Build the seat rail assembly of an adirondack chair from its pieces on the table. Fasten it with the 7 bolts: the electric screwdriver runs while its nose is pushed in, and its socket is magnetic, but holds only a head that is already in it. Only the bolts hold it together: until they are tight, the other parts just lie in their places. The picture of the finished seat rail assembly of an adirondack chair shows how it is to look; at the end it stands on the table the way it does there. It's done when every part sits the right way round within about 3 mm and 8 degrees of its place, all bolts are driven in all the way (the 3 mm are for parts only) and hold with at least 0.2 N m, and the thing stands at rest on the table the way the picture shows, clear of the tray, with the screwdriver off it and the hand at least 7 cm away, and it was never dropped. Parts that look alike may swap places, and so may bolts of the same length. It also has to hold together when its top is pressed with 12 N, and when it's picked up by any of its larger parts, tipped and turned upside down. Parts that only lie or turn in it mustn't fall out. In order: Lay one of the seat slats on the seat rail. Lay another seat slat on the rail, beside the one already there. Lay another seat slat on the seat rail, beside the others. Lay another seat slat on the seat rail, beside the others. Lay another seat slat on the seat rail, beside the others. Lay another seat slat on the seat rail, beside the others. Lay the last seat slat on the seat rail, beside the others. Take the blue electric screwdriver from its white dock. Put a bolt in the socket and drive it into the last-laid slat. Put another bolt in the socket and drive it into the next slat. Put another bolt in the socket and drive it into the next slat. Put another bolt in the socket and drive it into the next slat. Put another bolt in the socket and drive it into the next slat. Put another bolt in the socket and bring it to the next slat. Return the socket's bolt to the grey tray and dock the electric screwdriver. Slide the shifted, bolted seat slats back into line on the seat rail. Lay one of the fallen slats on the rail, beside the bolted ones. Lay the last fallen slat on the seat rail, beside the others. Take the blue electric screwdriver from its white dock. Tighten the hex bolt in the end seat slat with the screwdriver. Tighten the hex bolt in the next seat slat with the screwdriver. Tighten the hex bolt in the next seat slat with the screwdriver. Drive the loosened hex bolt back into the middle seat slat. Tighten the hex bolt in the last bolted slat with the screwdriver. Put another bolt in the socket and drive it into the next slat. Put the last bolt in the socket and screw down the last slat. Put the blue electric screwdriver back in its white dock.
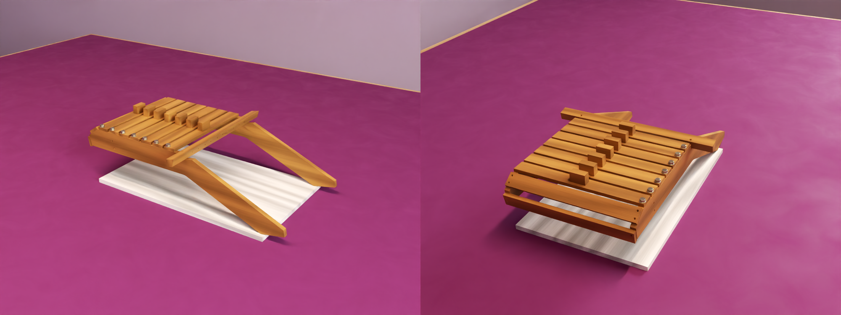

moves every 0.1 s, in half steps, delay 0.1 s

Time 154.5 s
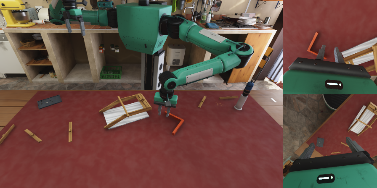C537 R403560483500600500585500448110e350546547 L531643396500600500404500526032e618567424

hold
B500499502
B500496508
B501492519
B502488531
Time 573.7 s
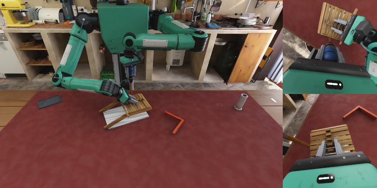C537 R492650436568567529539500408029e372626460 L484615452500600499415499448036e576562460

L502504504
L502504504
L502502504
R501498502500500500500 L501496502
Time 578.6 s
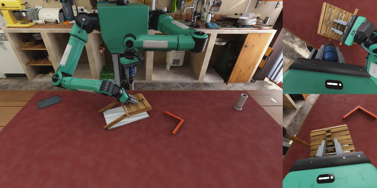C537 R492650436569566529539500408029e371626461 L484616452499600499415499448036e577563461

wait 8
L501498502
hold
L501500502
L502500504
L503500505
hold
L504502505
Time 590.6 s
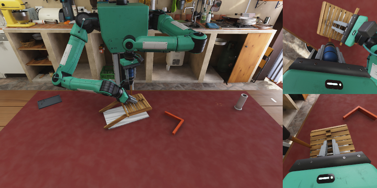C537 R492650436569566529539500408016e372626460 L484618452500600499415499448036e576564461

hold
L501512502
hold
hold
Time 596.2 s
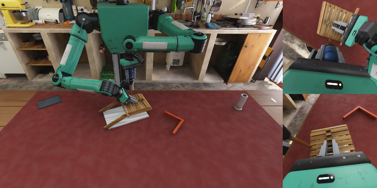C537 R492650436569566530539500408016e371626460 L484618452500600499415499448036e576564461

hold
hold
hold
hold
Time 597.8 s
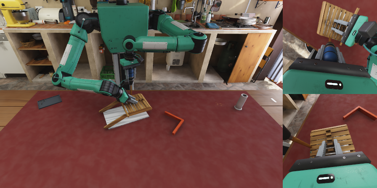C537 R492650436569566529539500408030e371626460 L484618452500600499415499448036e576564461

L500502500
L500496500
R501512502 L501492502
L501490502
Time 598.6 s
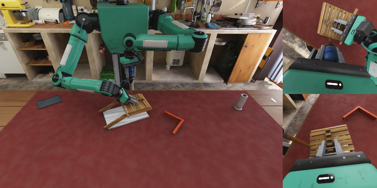C537 R492650435569566529539500408029e372626460 L484614452499600499415499448036e576562460

R498498505 L501470502
R499490503 L501470502
R496474500 L500478500
R488460499501502502500 L498484501
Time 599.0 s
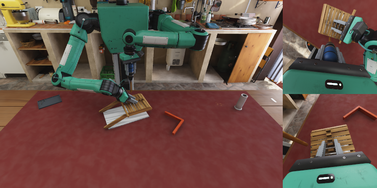C537 R491648435568567529539500408029e371625460 L484609452499600499415499448036e576559460

R475460499507508505500
R460468499514516511500
R445480500521526516500
R433488504528532522500
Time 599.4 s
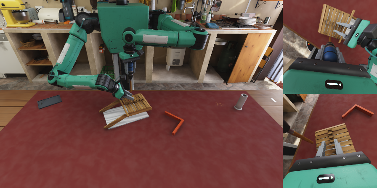C537 R483641435566569528528512405029e364621459 L484608452499600499415499448036e576559460

R425498510533540526500 L502496504
R417502511534544528480
R413504513535548527500
R416502514535550527500
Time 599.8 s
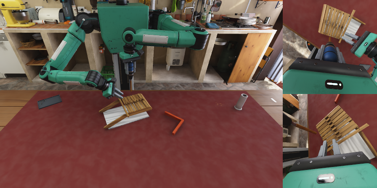C537 R466641437561575526493538408009e351615464 L484608452499600499415499448036e576559460

R418502513534550528500 L501498502
R417502511532550529500
R414500510531550527500
R413498509531552527500
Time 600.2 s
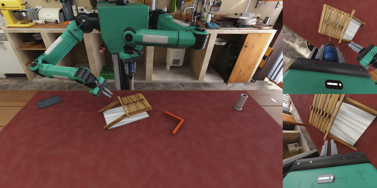C537 R448642439554581523452552429009e337606471 L484608452499600499415499448036e576559460

R415498508528554526500
R418500509527554525500
R417504511527554525500
R414506510526554525500
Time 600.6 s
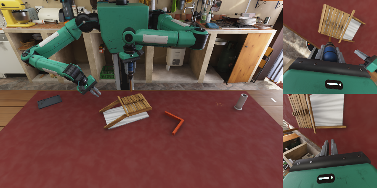C537 R429642440547586520421551467009e324592479 L484608452500600499415499448036e576559460

R412506511523556524500
R413506513522556523500
R415506512522556523500
R417508511520558524500
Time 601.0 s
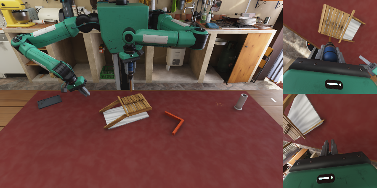C537 R410644442540590517408538511009e315571485 L484608452500600499415499448036e576559460

R417512511519558522500
R415514512518560523500
R417516511517560521500
R418516510514560520500
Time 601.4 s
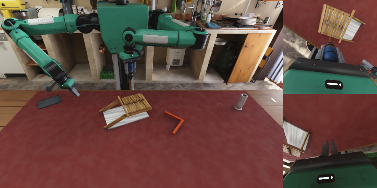C537 R392647444532594514418519555009e312549488 L484608452500600499415499448036e576559460

R418518510514560520500
R417518511512562521500
R417518511511562519500
R418516510509562518500
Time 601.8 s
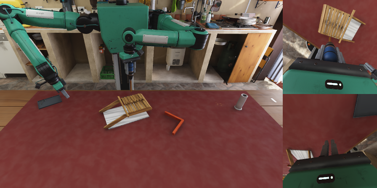C537 R375651446524597510450503586009e314534488 L484608452500600499415499448036e576559460

R418516509509562518500
R415514508509564518500
R415514508506564517500
R416512510503562516500
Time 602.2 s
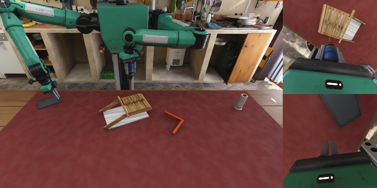C537 R356655447515599507495494600009e316525488 L484608452500600499415499448036e576559460

R416512510502562514500
R418512509501564515500
R417514511501564515500
R422518513500560513500
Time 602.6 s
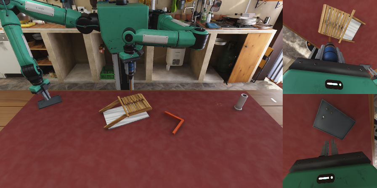C537 R338658449507600503541494591009e317521487 L484608452500600499415499448036e576559460

R434524510498552510500
R445530506497542508500
R464532504499528507500
R480530505498516505500
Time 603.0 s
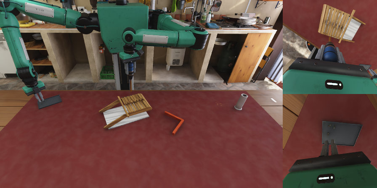C537 R326665450501600501568498573009e317524486 L484608452500600499415499448036e576559460

R491522504
R500516504
R502508504500500500500
hold
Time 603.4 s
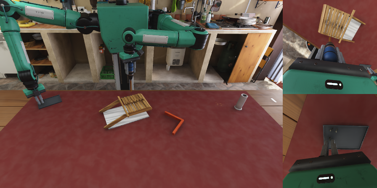C537 R325669450500600500570499572009e316528486 L484608452500600499415499448036e577559460

hold
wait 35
R503500501500504500500
R503504501500510500500
R503506501500514500500
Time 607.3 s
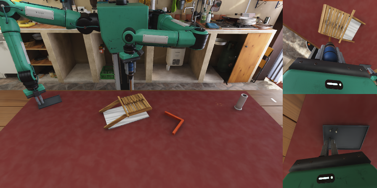C537 R325670450501600500572499569009e315529486 L484608452500600499415499448036e576559460

R503508501500516500500
R503506501500512500500
R504504503498506501500
R502502504
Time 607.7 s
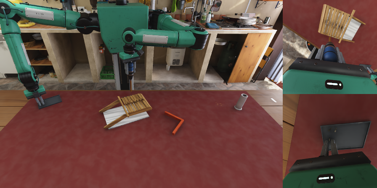C537 R326671450501600500578500563009e315531486 L484608452500600499415499448036e576559460

R502502504500500500500
R501502502
R501502502
hold
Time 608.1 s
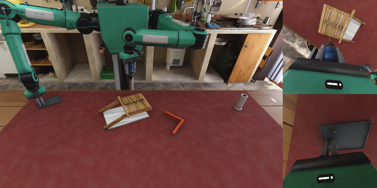C537 R326672450501600500578499563009e315532486 L484608452500600499415499448036e576559460

R501498502
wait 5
R501498502500500500491
hold
R502498504
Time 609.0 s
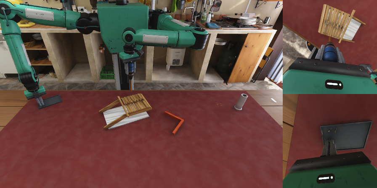C537 R326672450501600501578499563001e315532486 L484608452500600499415499448036e576559460

hold
hold
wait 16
R501492502 L496494506
R501486502 L487492511
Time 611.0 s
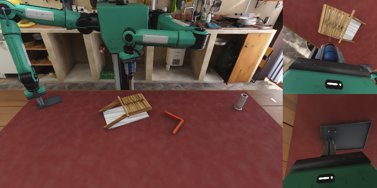C537 R326672450501600500578499563001e315531486 L484608452500600499415499448036e576559460

R506478504500496500500 L472488516
R513470505501488497500 L458486523
R522468505504476494500 L442482532
R533470504504466489500 L430478538
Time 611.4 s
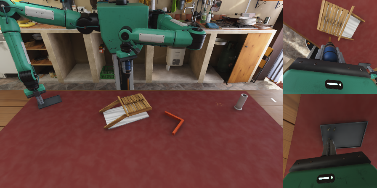C537 R327667450502600501574498568001e316526486 L477606455500600499415499448036e568558456

R542476504504454485500 L423476539
R547484506505444482500 L426476536
R554490507504438480500 L433480532
R558490505501438479500 L445484529
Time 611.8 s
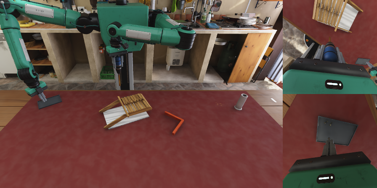C537 R336663451512599507544489589001e315527489 L460602463500600500415500448036e551555450

R556492506500438478500 L465490524
R557492508497438475500 L483492515
R557492508496440473500 L491494509
R554492507494440474500 L494496505
